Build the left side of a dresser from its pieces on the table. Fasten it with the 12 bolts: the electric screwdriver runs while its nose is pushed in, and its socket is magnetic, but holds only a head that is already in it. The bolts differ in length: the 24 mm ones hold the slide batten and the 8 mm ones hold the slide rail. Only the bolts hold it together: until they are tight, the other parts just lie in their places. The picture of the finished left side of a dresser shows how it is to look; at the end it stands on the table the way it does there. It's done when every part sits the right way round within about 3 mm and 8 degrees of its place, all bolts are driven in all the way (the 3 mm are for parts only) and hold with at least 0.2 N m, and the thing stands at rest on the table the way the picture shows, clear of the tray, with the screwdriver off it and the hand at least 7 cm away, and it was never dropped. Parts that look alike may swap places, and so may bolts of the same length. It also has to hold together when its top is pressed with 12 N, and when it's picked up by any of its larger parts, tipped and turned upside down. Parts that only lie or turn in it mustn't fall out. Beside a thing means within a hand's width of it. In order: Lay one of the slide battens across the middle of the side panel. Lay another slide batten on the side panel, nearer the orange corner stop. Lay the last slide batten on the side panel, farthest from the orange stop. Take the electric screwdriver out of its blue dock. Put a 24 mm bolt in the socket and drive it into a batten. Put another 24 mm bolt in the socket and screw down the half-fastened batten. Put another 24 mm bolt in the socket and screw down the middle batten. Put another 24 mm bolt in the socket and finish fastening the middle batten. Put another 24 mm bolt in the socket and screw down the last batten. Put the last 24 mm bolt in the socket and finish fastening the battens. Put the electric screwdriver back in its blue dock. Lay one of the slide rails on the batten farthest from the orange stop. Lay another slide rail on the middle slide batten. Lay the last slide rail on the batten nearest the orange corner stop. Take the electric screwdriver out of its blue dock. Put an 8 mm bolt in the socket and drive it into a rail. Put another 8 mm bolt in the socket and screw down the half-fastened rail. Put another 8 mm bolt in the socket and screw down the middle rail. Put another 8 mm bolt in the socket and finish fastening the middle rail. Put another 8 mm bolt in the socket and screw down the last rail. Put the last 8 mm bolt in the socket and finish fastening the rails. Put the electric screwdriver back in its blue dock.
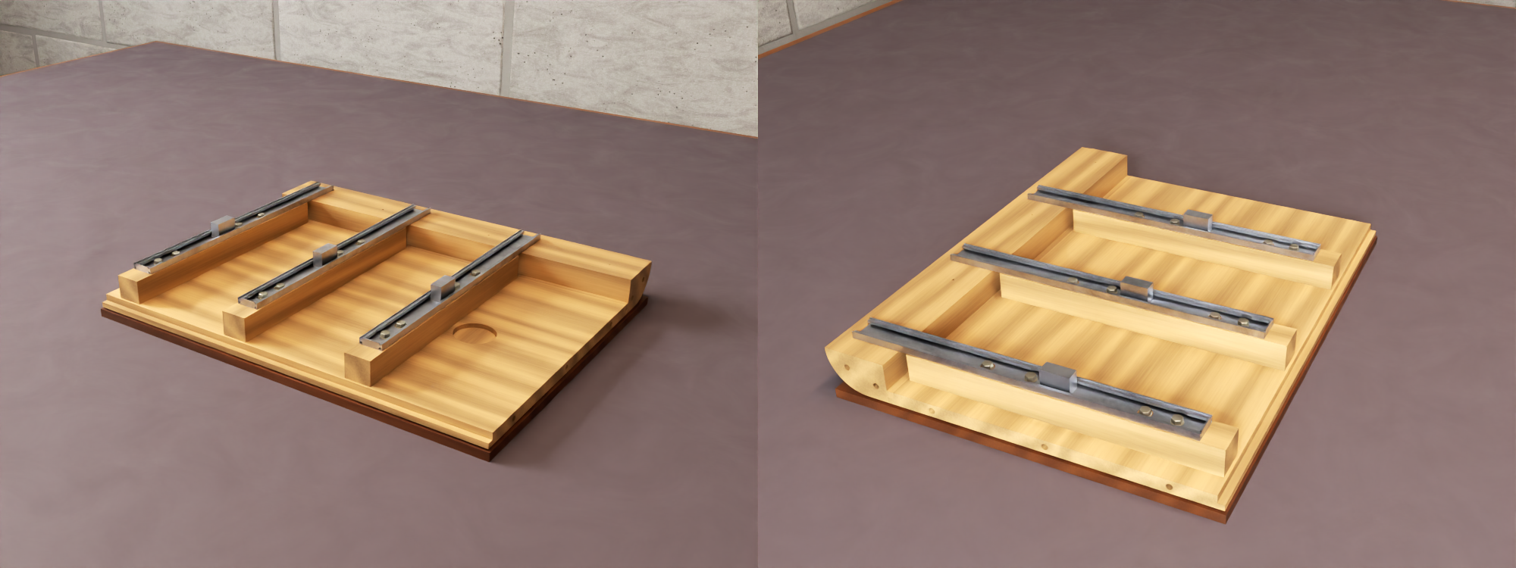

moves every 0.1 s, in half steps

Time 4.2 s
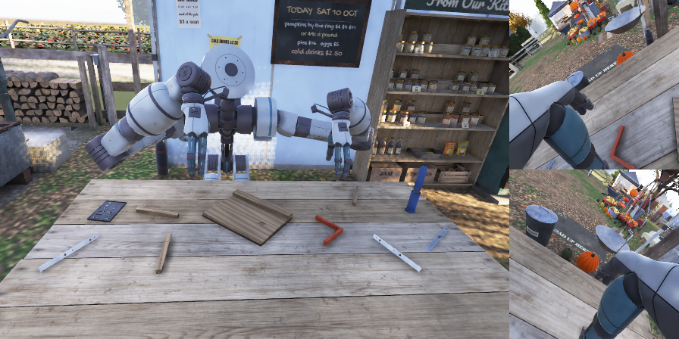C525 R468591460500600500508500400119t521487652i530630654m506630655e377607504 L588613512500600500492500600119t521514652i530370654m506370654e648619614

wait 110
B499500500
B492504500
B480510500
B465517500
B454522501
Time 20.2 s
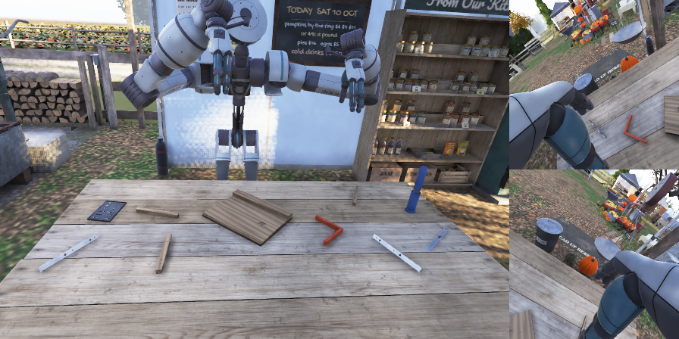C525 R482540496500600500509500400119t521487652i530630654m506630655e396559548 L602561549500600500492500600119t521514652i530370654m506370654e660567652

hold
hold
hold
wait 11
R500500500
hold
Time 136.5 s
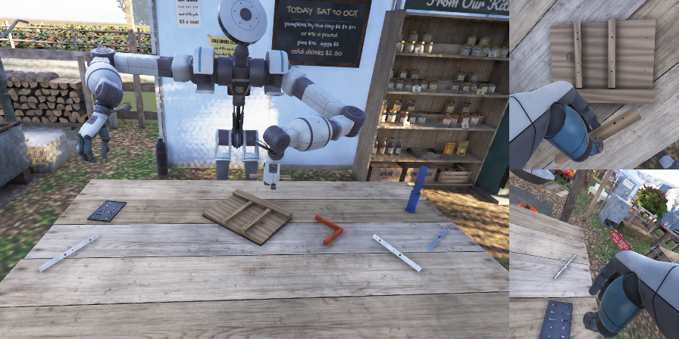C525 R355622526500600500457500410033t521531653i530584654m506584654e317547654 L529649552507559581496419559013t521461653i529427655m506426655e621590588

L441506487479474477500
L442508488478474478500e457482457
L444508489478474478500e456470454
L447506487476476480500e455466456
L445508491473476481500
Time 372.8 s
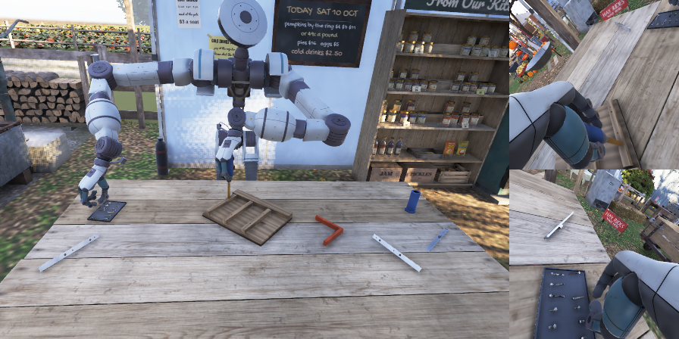C525 R344679527506600500441503419000t524545633i527572635m508554593e319563640 L484647547517598502538491592021t522470653i534427654m508429654e601597574

L501494498498488499500
L500494500498486499500
L502492501498486499500
L500492500500496500500
L499490502500508500500
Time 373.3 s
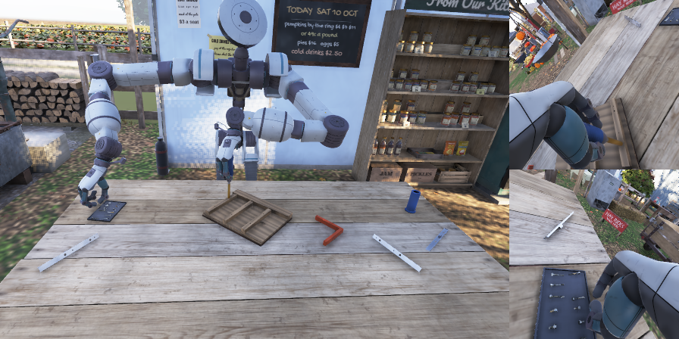C525 R344679527506600500441503419000t524545633i527572635m508554593e319563640 L484646547517598503531491595022t521470653i534427654m508429655e599599573

L499490502500516500500
L499494502500516500500
L500496500500506500500e505490498
L500496500500494500500
L498494499500490500500
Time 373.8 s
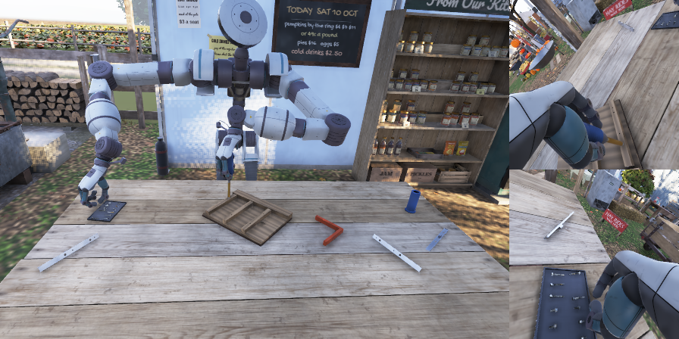C525 R344679527506600500441503419000t524545633i527572635m508554593e319563640 L484645547517598502536492593022t521470653i534427654m508429655e601597573

L498494499
L500492500500496500500
L499492502
L499494502500500500500
hold
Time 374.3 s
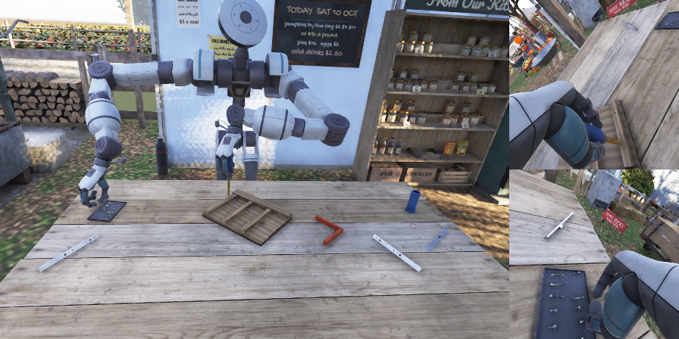C525 R344679527506600500441503419000t524545633i527572635m508554593e319563640 L484643547517598502534492594022t521470653i534427654m508429655e599597572

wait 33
Li497514495
hold
hold
hold
hold
hold
hold
hold
hold
hold
Lt500474492
hold
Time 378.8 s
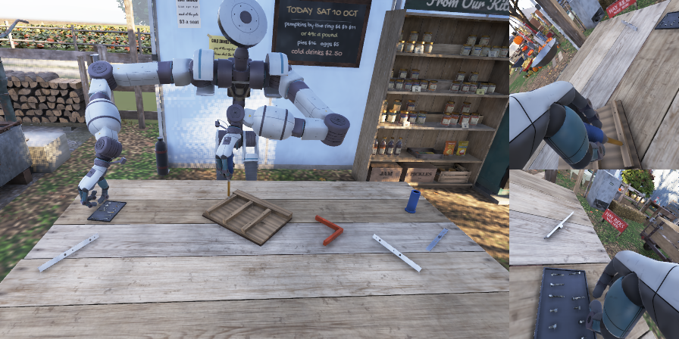C525 R344679527506600500441503419000t524545633i527572635m508554593e319563640 L484643547517598502534492594022t521470653i533426654m508429655e599597572

hold
hold
Lt501474493
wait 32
Rt500498500i500501500
R503498497497494501500i500502500
R509498495497488503500t500498500
R514498493494482504500
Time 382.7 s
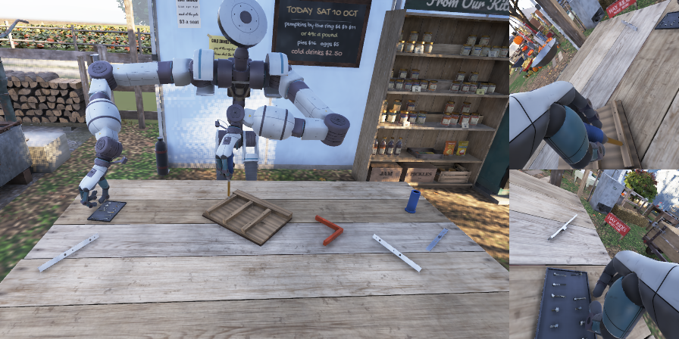C525 R345679526505600499445502417000t524543633i527574635m508554593e319563640 L484643547517598502534492594022t521470653i533427654m508429655e599597572

R520496488491476505500
R520496487488472508500
R524494484486468507500
R526496484486466507500
R526496482488466508500
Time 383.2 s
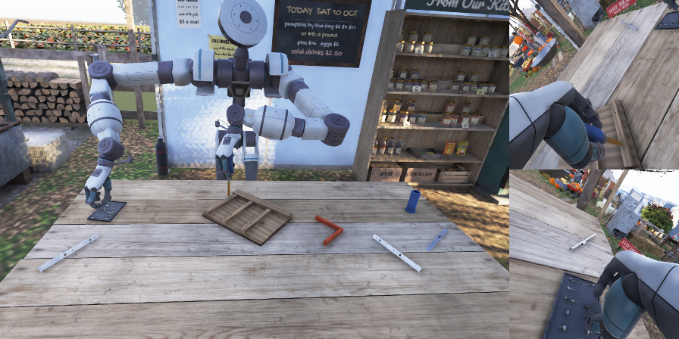C525 R351678522500599489471489405001t524543633i527574635m508554593e319563641 L484643547517598502534492594022t521470653i533427654m508429655e599597572

R525498486488470508500
R522498489490476504500
R516498493492482503500
R509498495495488502500
R503500497
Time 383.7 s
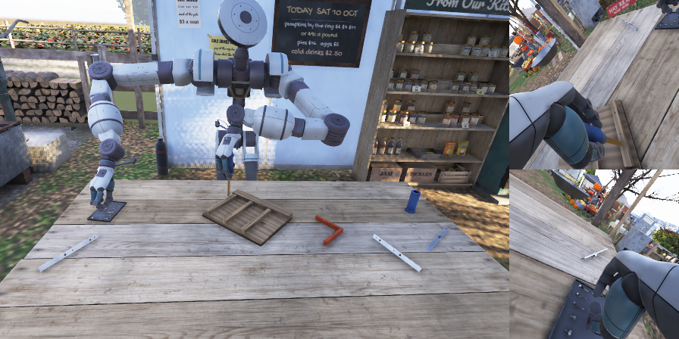C525 R355678519498598482488482402001t524543633i527574635m508554593e319563640 L484643547517598502534492594022t521470653i533427654m508429655e599597572

hold
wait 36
Lm500511495
hold
hold
Lm500510495
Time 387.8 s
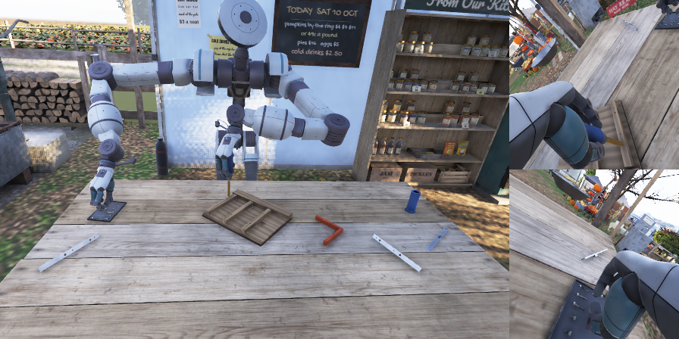C525 R355678519498598482488482402001t524543633i527574635m508554593e319563640 L484643547517598502534492594022t521470653i533427654m509429655e599597572

hold
hold
Li497514494
hold
R502500501502502501500t500502500i500498500
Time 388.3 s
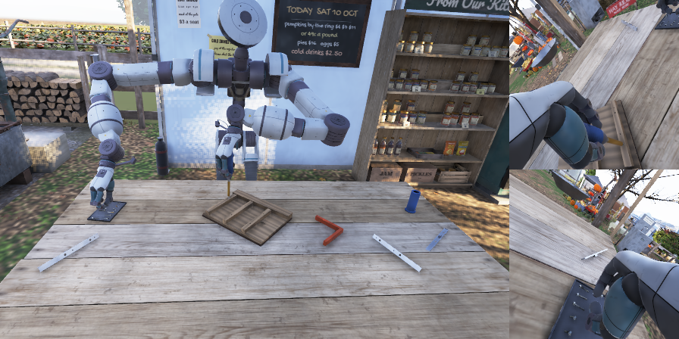C525 R355678519498598482488482402001t524543633i527574635m508554593e319563640 L484643547517598502534492594022t521470653i533427654m510428655e599597572

R502502501503506499500t500503499m500500499 Lt502474493
R504504501503510497500t500505499i500497499m500500496
R506508500506514496500t501506498i501496498
R508508501506516496500i501496498m500500496
R506506500506516496500t500498501i500501501m500500503
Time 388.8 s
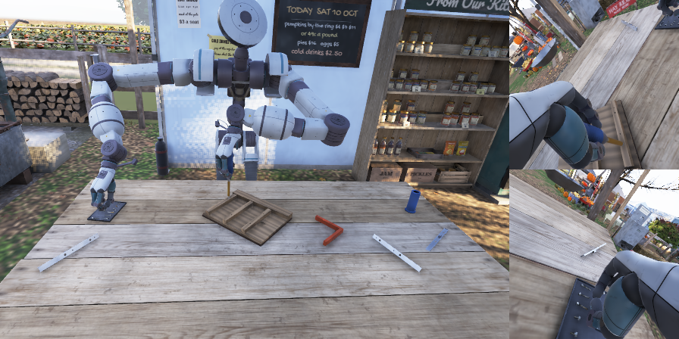C525 R356679520499599485480485403000t525548632i528570634m508554589e319565639 L484643547517598502534492594022t521470653i533427654m510429654e599597572

R504506501506516496500m500500503
R506506500508516497500
R506506500508516497500m500500502
R506506500508516497500
R506506502506516496500
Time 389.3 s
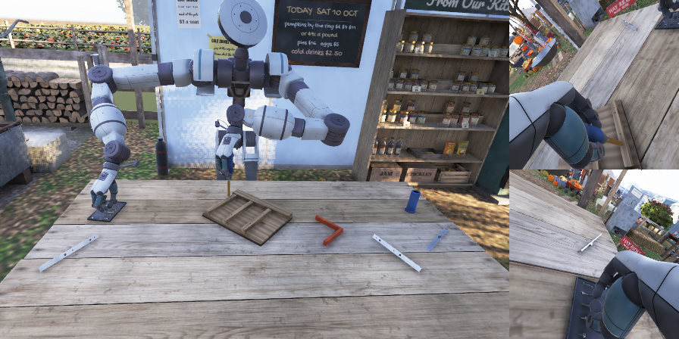C525 R358681520501600491466492406000t524545633i527572635m508554593e320567636 L484643547517598502534492594022t521470653i533427654m510429654e599597572

R506508502506516496500 Li498514495
R507508503506516496500
R507508503508516497500
R506508502508516497500
R504508501506516496500
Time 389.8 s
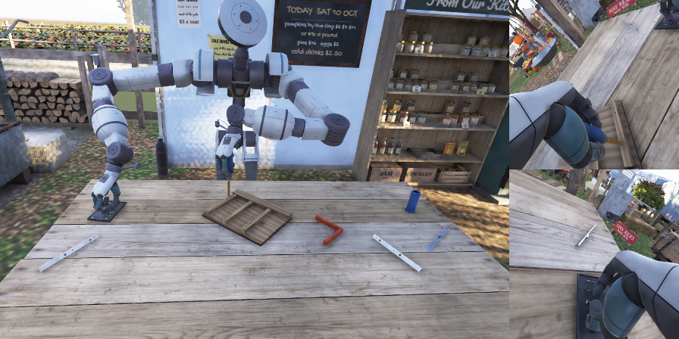C525 R359683521504600497452499412000t524545633i527572635m508554593e321570633 L484643547517598502534492594022t521470653i533426654m510428655e599597572

R504508501506512496500e504502484
R504508501505508498500
R503508499503506499500
R501512503
R499508502
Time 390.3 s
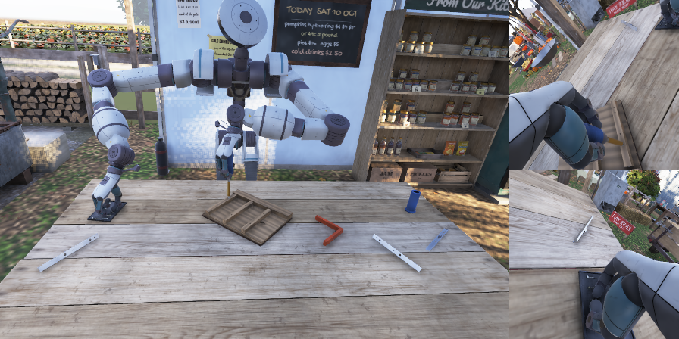C525 R361685521507600500445504417000t524545633i527572635m508554593e322571630 L484643547517598502534492594022t521470653i533426654m510428655e599597572

R499506502
hold
hold
Ri499500501
hold
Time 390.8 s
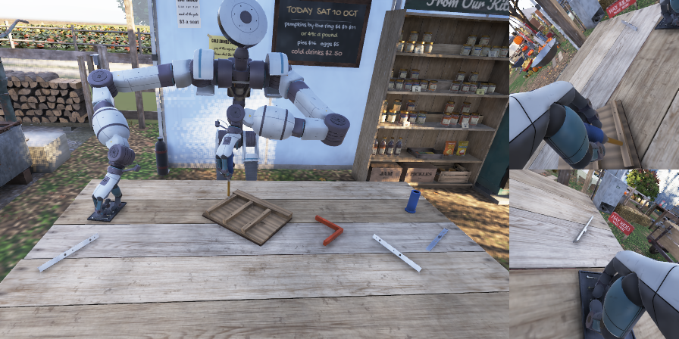C525 R360685521506600500445503417000t524545633i527572635m508554593e322571630 L484643548517598502534492594022t521470653i533426654m510428655e599597572

R499504502
hold
R499504502
hold
Ri500501501
hold
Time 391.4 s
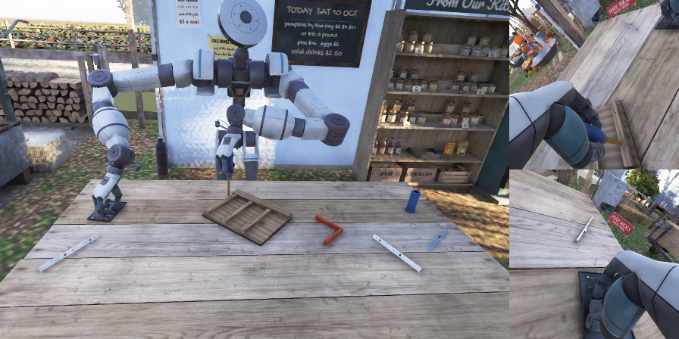C525 R361685521506600500445503417000t524545633i527572635m508554593e322571630 L484643548517598502534492594022t521470653i533426654m510428655e599597572

Ri499501501
hold
Rt500501500i500500501
Rt500504500i501496500
Rt500505500i501495500
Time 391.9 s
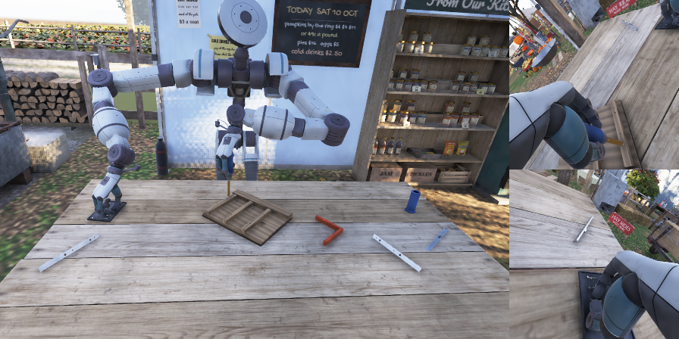C525 R361685521506600500445503417000t524546633i527572635m508554593e322571630 L484643548517598502534492594022t521470653i533426654m510428655e599597572

hold
Rt500499500i499500500
Rt500501499i500498499m500500498
R500504500t500503499i500497499m500499496
R500502500t500503499
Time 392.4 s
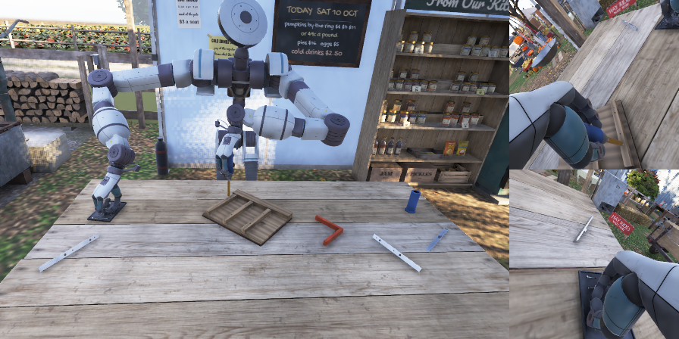C525 R360685521506600500445503417000t524549633i528567635m508554591e322571630 L484643548517598502534492594022t521470653i533426654m510428655e599597572

Rm500500496
Rt500503499m500500496
R500500500m500500496
R499498502m500500496
R499496502m500500497
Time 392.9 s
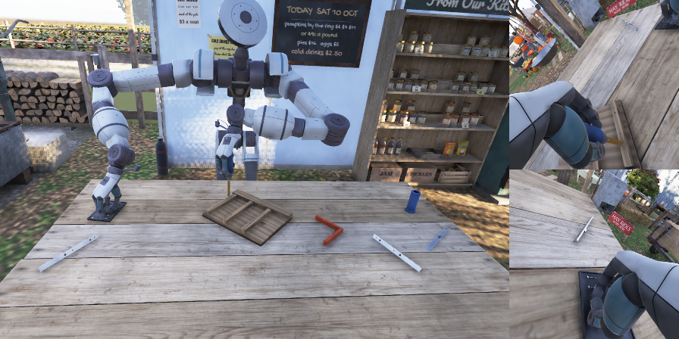C525 R361685521506600500445504417000t524550633i528567635m509553585e322571630 L484643547517598502534492594022t521470653i533426654m510428655e599597572

R500494500m500501497
hold
R500496500i501497499m500501498
R500498500m500501499
hold
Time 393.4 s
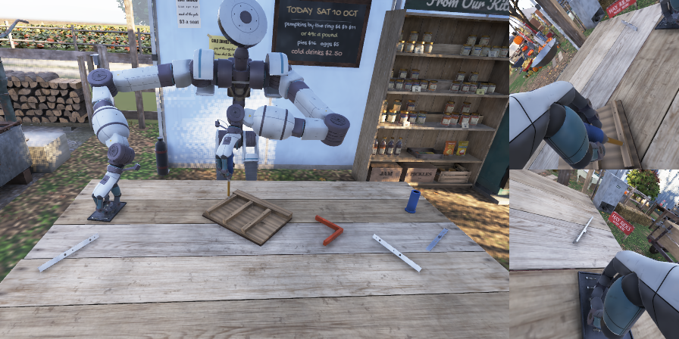C525 R360684521506600500445504417000t524550633i528566635m509555582e321570631 L484643547517598502534492594022t521470653i533426654m510428655e599597572

hold
hold
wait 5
Rt501503499
hold
hold
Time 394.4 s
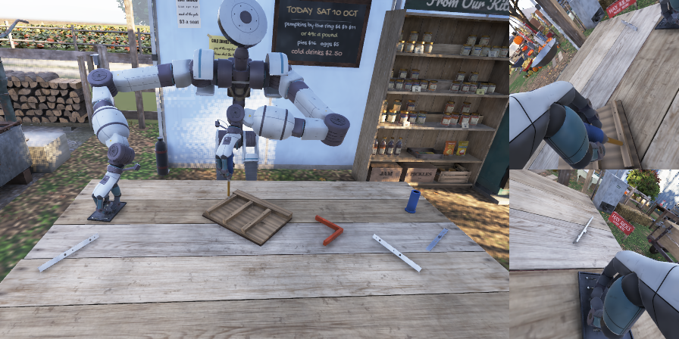C525 R361684521506600500445504417000t524550633i528566635m509555582e321571631 L484643547517598502534492594022t521470653i533426654m510428655e599597572

hold
Lt502474493
hold
hold
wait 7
Rt501502499
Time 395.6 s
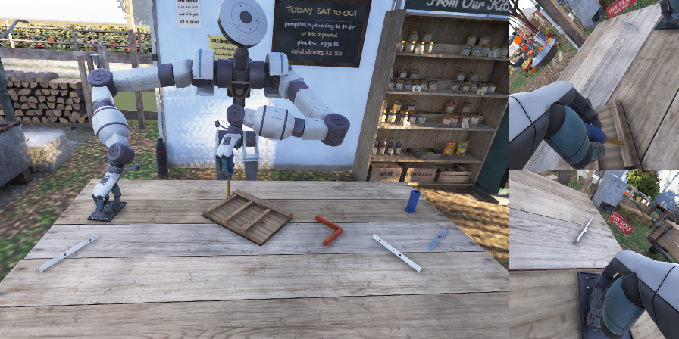C525 R361684521506600500445504417000t524550633i528566635m509555582e321571631 L484643547517598502534492594022t522470653i533426654m510429655e599597572

Ri500497498
hold
hold
hold
Li498514495
hold
